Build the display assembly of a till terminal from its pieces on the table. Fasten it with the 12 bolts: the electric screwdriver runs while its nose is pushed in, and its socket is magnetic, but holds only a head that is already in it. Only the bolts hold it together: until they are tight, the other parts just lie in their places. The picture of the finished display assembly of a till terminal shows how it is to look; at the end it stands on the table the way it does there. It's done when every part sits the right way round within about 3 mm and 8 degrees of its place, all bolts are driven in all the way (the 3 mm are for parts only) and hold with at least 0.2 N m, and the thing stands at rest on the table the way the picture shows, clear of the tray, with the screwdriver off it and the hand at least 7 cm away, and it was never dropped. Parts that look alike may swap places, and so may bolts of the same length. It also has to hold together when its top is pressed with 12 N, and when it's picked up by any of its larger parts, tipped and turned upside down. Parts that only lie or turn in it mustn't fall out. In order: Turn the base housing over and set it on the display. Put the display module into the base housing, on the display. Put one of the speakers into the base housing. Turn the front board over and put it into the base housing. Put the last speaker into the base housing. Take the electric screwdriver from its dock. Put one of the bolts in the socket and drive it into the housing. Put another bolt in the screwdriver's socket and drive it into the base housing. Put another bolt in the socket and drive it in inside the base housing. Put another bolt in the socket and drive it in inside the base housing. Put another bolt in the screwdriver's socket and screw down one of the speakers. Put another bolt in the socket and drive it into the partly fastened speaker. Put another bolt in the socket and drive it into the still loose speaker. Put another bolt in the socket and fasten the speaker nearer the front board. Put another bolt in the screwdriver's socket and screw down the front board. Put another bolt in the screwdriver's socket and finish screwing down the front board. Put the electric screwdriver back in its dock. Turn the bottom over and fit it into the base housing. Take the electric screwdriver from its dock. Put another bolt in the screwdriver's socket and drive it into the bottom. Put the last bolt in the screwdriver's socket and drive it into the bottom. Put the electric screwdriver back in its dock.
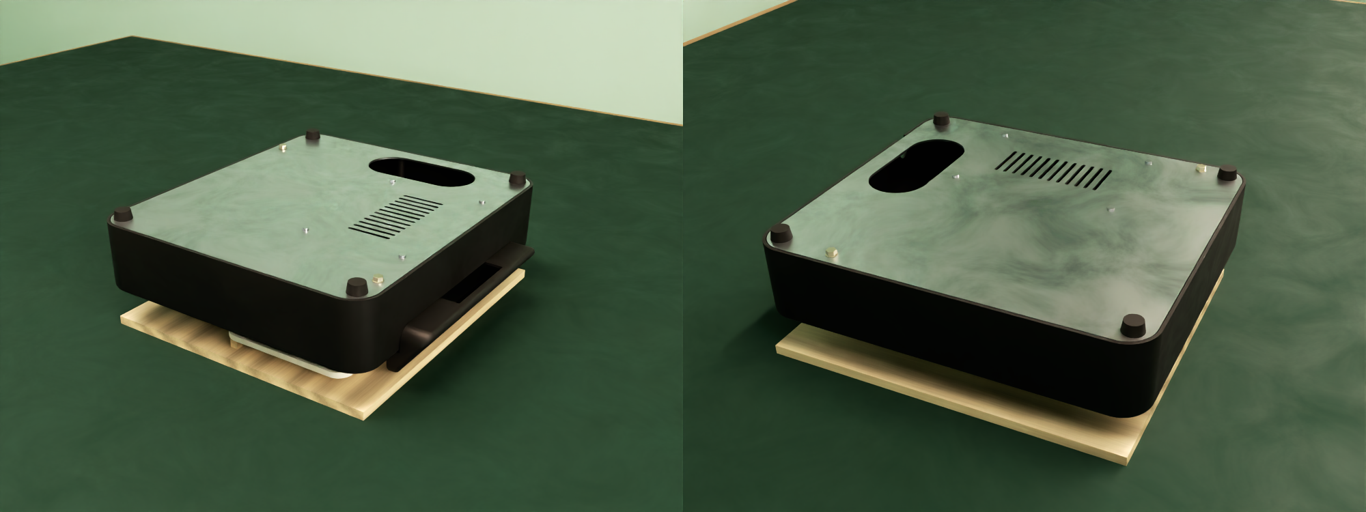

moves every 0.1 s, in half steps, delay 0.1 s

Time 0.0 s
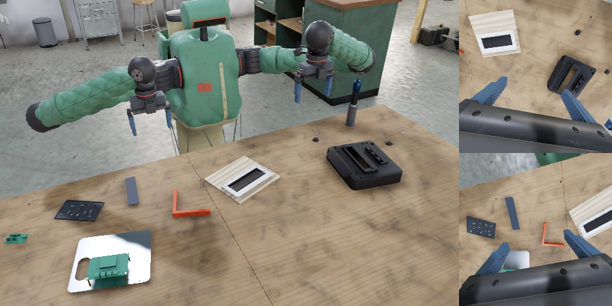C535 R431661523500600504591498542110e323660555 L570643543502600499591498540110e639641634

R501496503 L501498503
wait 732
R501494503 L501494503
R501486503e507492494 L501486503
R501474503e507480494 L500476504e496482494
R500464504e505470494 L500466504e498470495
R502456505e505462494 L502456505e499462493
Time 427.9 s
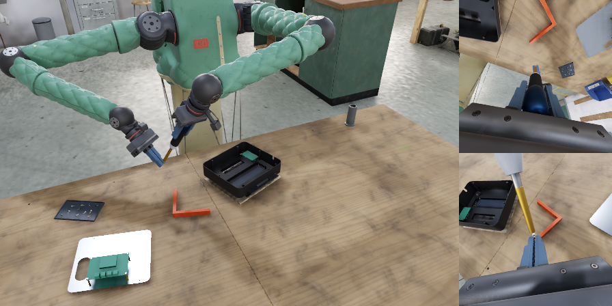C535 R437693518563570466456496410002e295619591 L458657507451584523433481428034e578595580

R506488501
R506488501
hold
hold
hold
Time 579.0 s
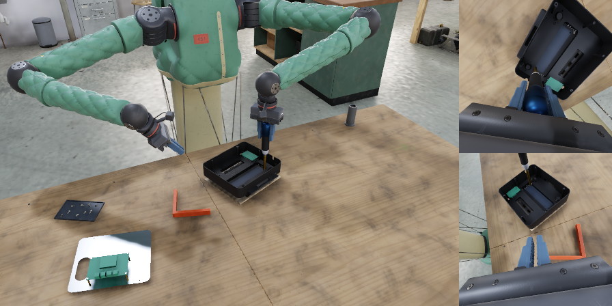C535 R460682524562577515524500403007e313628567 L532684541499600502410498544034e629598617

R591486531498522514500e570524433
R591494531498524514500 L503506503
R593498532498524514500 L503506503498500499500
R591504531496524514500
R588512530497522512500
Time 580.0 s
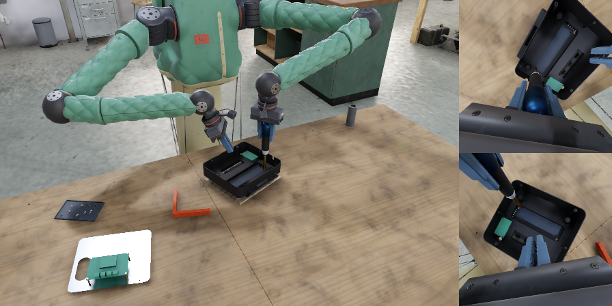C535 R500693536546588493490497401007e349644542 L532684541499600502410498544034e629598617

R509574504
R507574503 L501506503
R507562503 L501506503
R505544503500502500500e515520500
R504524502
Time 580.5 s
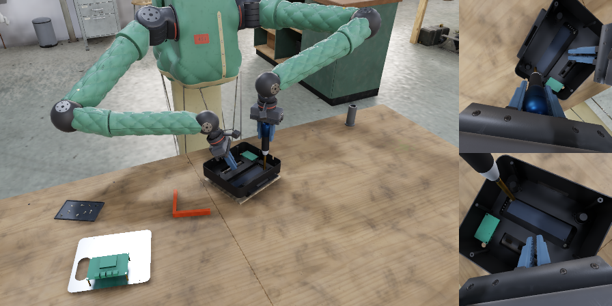C535 R502714536546588493490497401007e353654543 L532684541499600502410498544034e629598617

R502518501
R501514503
R499510502
R499506502 L501506503
hold
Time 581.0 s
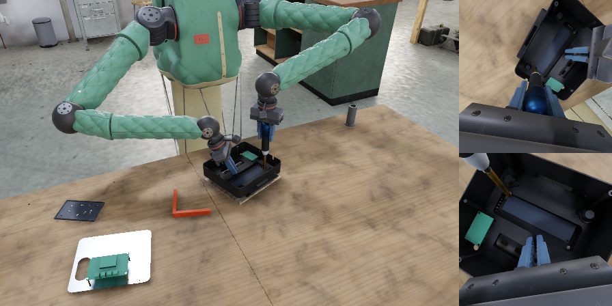C535 R503717536546588493490497401007e353655544 L532684541499600502410498544034e629598617

R501504503499500502500
hold
hold
hold
hold
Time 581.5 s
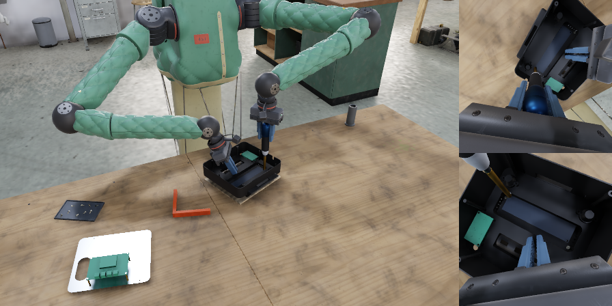C535 R503717536546588492490497401007e353656544 L532684541499600502410498544034e629598617

hold
hold
hold
hold
hold
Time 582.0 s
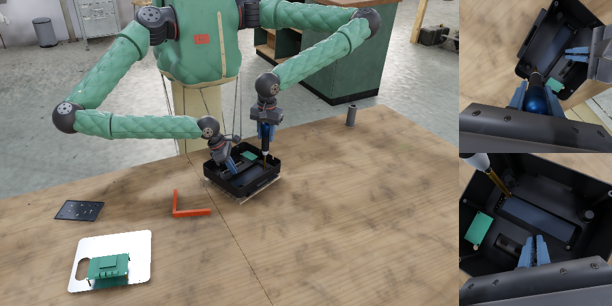C535 R503717536546588492490497401007e353656544 L532684541499600502410498544034e629598617

hold
hold
hold
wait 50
L501500503
L503496503
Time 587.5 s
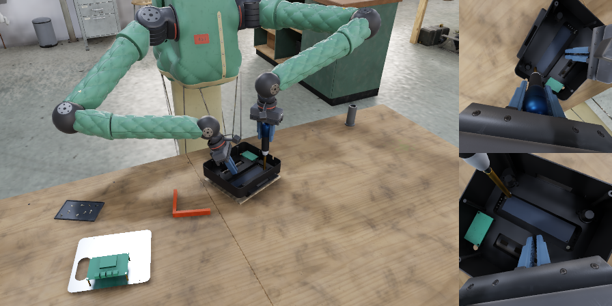C535 R503717536546588492490497401007e353656544 L532684541499600502410499544034e629598617

L503492503
L501488503
L501486503
L501484503
L501488503
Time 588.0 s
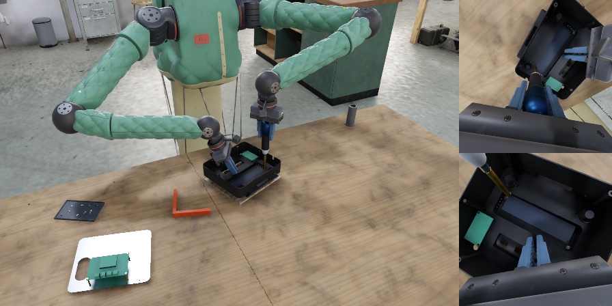C535 R503717536546588493490497401007e353655544 L532683541499600502410498544034e629598617

hold
hold
hold
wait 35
R499492502 L501484503
R495474502 L501464503
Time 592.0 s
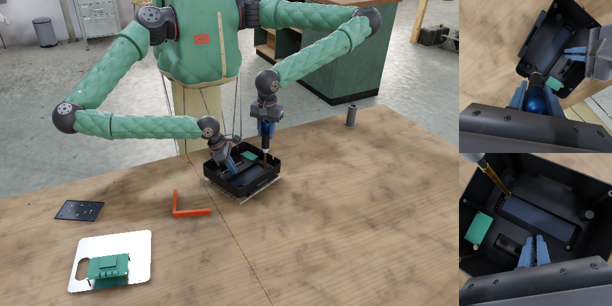C535 R503717536546588493490497401007e353655544 L532682541499600502410499544034e629597618

R488448503 L501440503
R480428506 L501420503e497464501
R466422502504508502500 L492410498501496503500
R448434494510520502500 L481416489503488503500
R430458490516530503500 L459432474507476510500
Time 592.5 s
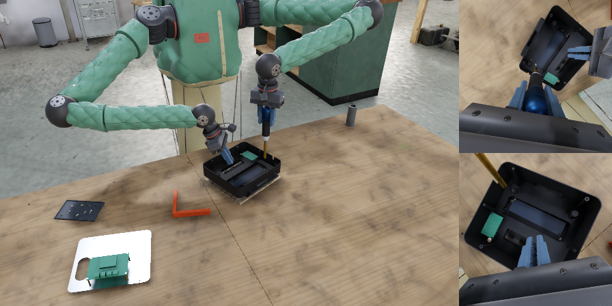C535 R497703536545589492487498401007e348648544 L531665541499600502410498543034e629588619

R414482480520540505500 L435448459509464513500e454494452
R405500476521546507500e438476533 L421462451512456517500
R405506476521548507500 L415470450513454515500
R407506477519548507500 L417472451515454516500
R405510481519548507500 L418476453517456515500
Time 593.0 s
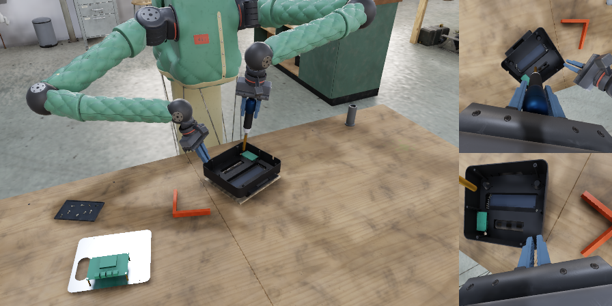C535 R474699530538592492450513414007e330639554 L513653529485598509402484509034e618585607

R404506478518550508500 L419474451517454515500
R403504477518550508500 L415474450520454514500
R404506478516550508500 L418476449523456513500
R406506479516550508500e459468536 L418474449524456511500
R406506479516550508500 L421472452524458511500e420512450
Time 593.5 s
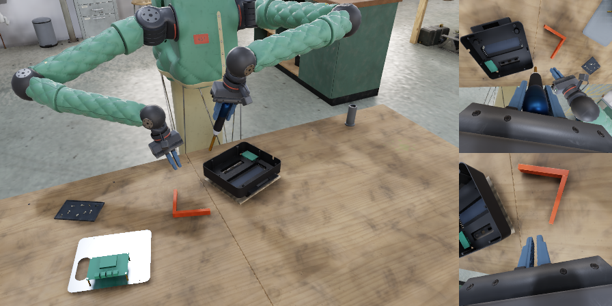C535 R445702523527596493413521455007e311629570 L488647513465592519413475459034e596589590

R404504478514550509500 L426474455524462511500
R406504479512550508500 L441478462521468507500
R404504478512552508500e473468534 L457482474515478505500
R402506479511552510500 L474486486509486504500
R402506479511552510500 L485490493505492503500
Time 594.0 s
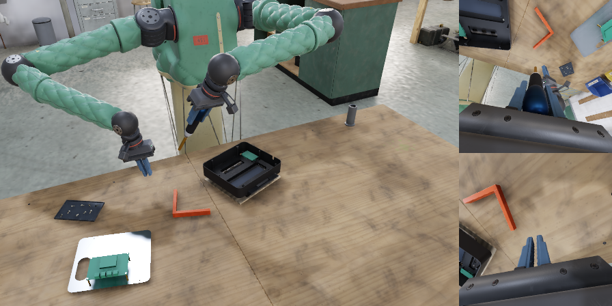C535 R421704516519598495402519499007e302622580 L471642503453585523430480432034e584590583

R402508479509552509500 L495496497504494502500
R403506477509552509500
R403504475507552510500
R403506475507554510500
R403506477507552510500
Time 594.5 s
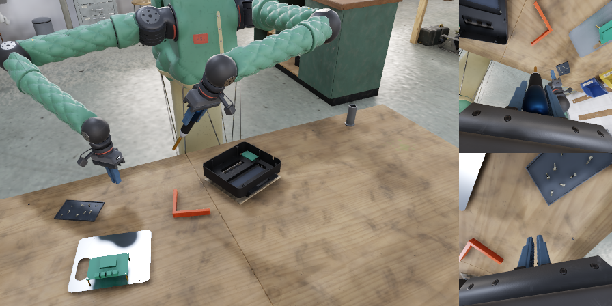C535 R393707509509600497413509548007e295613590 L469641502451584524433481428034e582590582

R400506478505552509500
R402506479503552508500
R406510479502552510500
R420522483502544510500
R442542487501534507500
